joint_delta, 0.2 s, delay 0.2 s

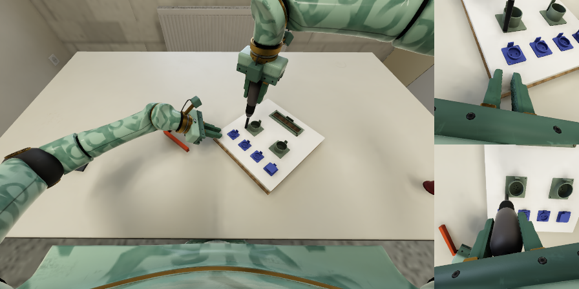R joints 113 25 -102 88 -110 100 -115, 545 -109 190, 1 -1 -100, -57 -82 0, 34. L joints 60 34 -71 95 -103 46 -52, 511 -2 47, 14 -81 -57, -99 -16 0, 15. Torso joints 253. Base. Head 0 58. Camera 169 0 513, 53 0 -85, 0 -100 0

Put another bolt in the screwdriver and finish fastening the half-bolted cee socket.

R523494471499531480505466 L506500495504488506512500 T495 B500500500
